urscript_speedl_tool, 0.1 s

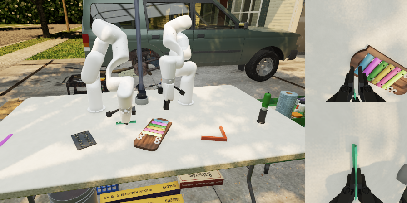R -160 568 987, -8 87 49, -15 -50 85, 2. L 82 489 1030, -4 100 -1, 17 0 -99, 8. Camera 1360, 0 41 91, 100 0 0

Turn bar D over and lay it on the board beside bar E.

speedl(in_tool([0.000, 0.000, 0.000, 0.00, 0.00, 0.00]), a=5) # right
rq_move(254) # right
speedl(in_tool([0.000, 0.000, 0.000, 0.00, 0.00, 0.00]), a=5) # left
rq_move(228) # left
